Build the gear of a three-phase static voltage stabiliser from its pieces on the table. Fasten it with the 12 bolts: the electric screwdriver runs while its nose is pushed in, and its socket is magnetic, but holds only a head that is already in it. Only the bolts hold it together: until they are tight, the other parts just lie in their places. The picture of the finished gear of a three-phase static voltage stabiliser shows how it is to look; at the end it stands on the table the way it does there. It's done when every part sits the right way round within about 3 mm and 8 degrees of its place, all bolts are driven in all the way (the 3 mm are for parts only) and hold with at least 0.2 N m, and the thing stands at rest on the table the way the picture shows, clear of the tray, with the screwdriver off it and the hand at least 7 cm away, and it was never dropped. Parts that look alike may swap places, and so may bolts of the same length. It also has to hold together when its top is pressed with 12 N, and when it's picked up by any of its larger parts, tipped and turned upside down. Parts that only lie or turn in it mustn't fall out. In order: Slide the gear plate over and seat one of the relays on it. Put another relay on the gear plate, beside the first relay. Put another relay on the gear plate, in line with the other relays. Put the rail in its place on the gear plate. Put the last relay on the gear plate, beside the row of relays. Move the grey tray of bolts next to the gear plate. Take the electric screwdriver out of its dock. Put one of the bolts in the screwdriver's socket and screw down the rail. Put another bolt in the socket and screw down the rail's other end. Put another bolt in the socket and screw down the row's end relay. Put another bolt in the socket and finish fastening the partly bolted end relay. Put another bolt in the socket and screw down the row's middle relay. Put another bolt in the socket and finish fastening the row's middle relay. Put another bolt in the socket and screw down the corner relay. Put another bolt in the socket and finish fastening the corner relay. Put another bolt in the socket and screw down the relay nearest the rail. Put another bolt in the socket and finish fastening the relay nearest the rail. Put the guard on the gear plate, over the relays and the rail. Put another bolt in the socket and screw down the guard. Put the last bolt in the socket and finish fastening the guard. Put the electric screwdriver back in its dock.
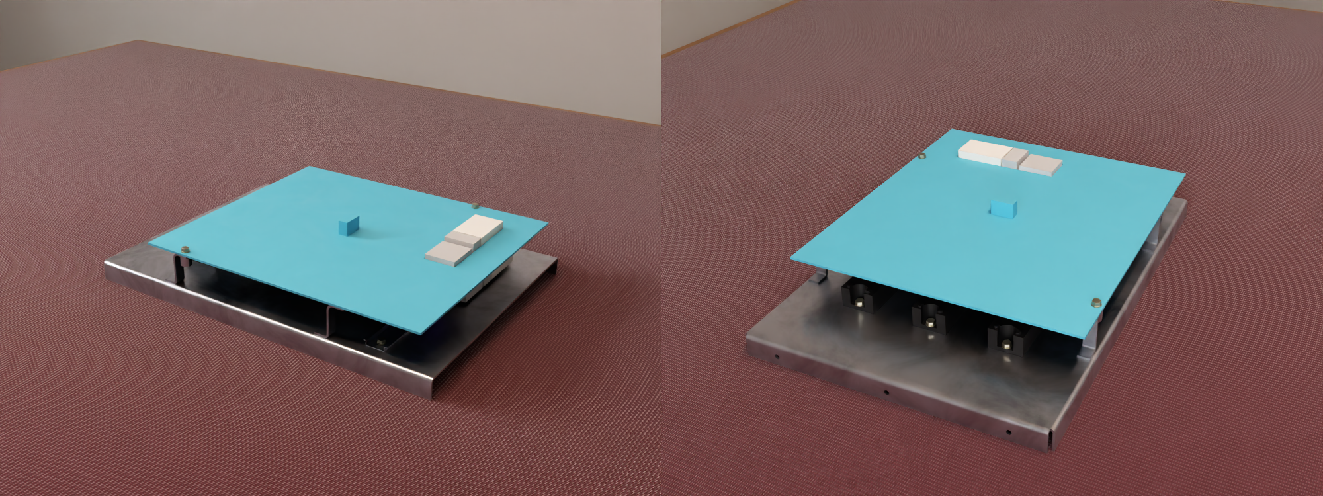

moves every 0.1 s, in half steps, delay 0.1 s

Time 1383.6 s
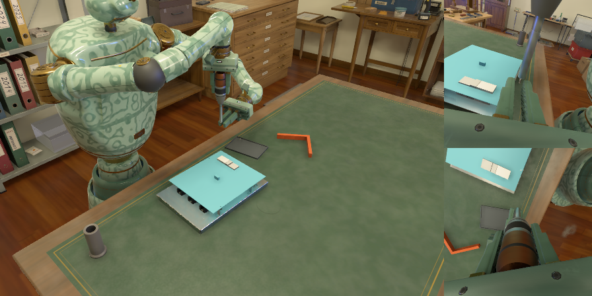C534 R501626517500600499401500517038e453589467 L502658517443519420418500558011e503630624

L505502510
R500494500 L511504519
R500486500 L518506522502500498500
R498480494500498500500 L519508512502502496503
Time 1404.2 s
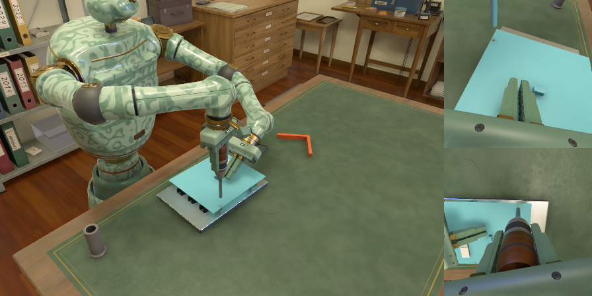C534 R500643435501600500449500414038e428589425 L506673464447559439423498564005e510628564

L508480545531470519495
L510490551538462523500
L510494553542456525500
L506498553544454528500
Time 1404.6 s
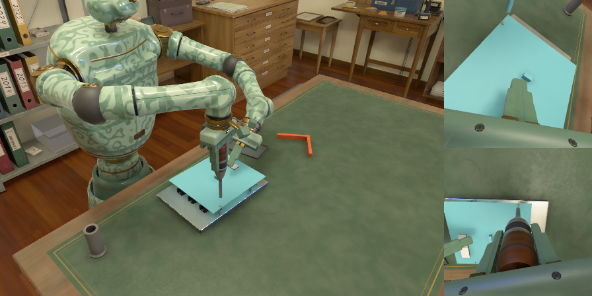C534 R500643435501600500448500414038e428589425 L508670474454568443411470536000e515621575

L506500555544452526500
L505502557544450526500
L505506557542448523500
L505506557540448521500
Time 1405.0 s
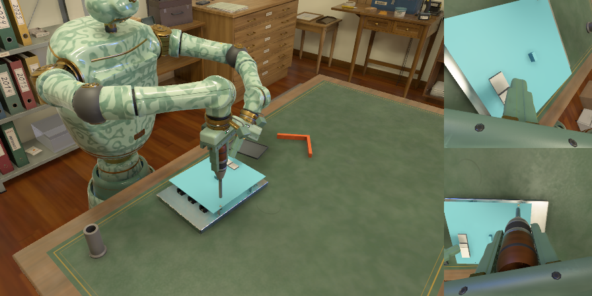C534 R500643435501600500448500414038e428589425 L510671486461578451415449487000e517615583

L506504555538446521500
L508504553539444519500
L508504553539444517500
L510504553535442515500
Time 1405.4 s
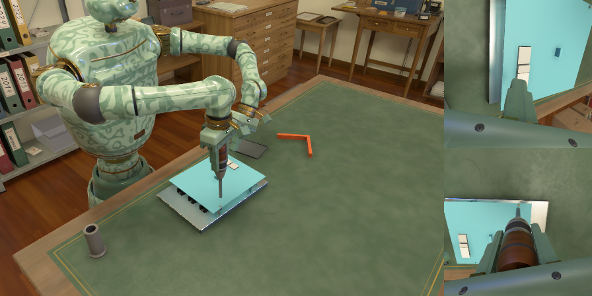C534 R500643435501600500448500414038e428589425 L512672498468586460438449440000e518609590

L510508555533440515500
L510508555533440513500
L510506553531438511500
L508506551529436508500
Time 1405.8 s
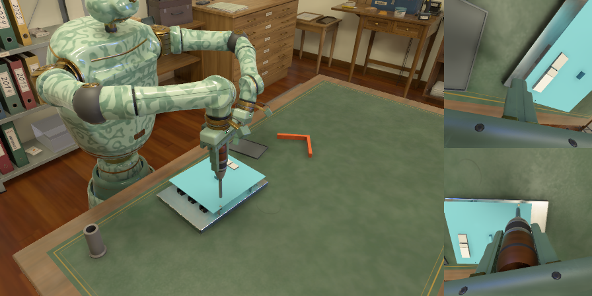C534 R500643435501600500448500414038e428589425 L515674510477592469480464409000e518605597

L508508551529436508500
L508510553528436506500e496484520
L508510555526436504500
L507510557524434502500
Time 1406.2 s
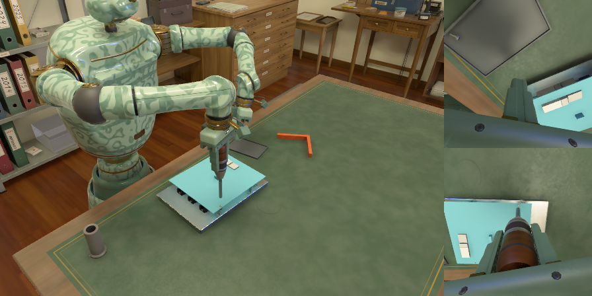C534 R500643435501600500448500414038e428589425 L517676522486597479528484405000e517603602

L507512557522432500500
L508510555520434498500
L508508555520434498500
L508510553518434495500
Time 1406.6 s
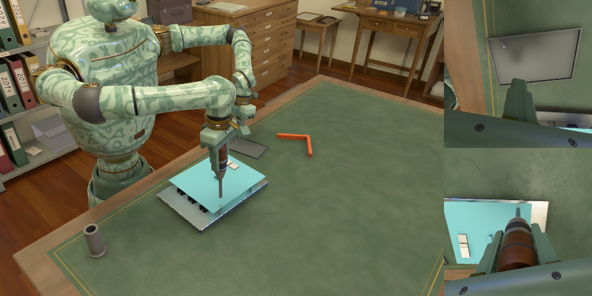C534 R500643435501600500448500414038e428589425 L519678534495599490572497430000e515602609

L510516551516440495500e497498516
L507526541514454497500
L504534526510470499500
L501530512504486498500
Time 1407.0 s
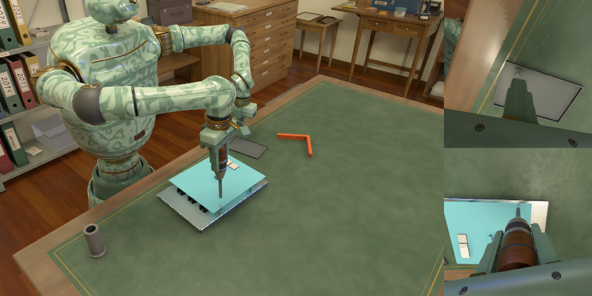C534 R501643435501600500448500414038e428589425 L521684543499600499592500460000e515604611

L498522504
L498510500
hold
hold
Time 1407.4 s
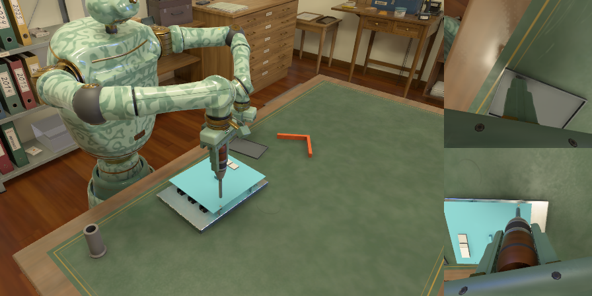C534 R500643435501600500448500414038e428589425 L521687543500600500592500462000e515605610

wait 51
L500500500
L500504502
L498508502
L498510504
L498508502
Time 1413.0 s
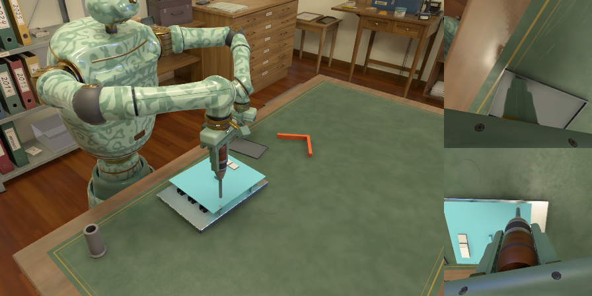C534 R500643435501600500448500414038e428589425 L521689543500600500592500462000e515606610

L498504502
hold
hold
hold
